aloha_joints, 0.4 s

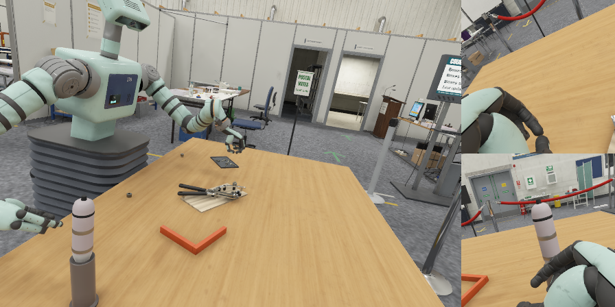R joints -14 51 44 80 139 -78 16, 359 -586 135, 39 76 -52, 91 -41 8, 11, tips 13 23 104, 13 57 105, 5 36 62. L joints 56 16 -31 96 51 -128 123, 584 62 126, 12 -20 -97, -86 -51 0, 0, tips 15 -32 90, 15 -47 91, 6 -37 62. Torso joints 205. Base. Camera 739 -945 449, -16 94 -30, 97 21 14
[0.969, 0.276, -0.537, 1.677, 0.893, -2.230, 2.138, 0.00, 0.015, -0.032, 0.090, 0.015, -0.047, 0.091, 0.006, -0.037, 0.062, -0.251, 0.894, 0.765, 1.393, 2.422, -1.363, 0.275, 0.14, 0.013, 0.023, 0.104, 0.013, 0.057, 0.105, 0.005, 0.036, 0.062, 0.205, 0.000, 0.000, 0.000]

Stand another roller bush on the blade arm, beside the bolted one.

[0.969, 0.275, -0.537, 1.677, 0.893, -2.230, 2.139, 0.00, 0.015, -0.031, 0.091, 0.016, -0.047, 0.091, 0.006, -0.037, 0.062, -0.286, 0.953, 0.727, 1.473, 2.369, -1.453, 0.208, 0.20, 0.013, 0.019, 0.104, 0.013, 0.060, 0.105, 0.005, 0.036, 0.063, 0.205, 0.000, 0.000, 0.000]
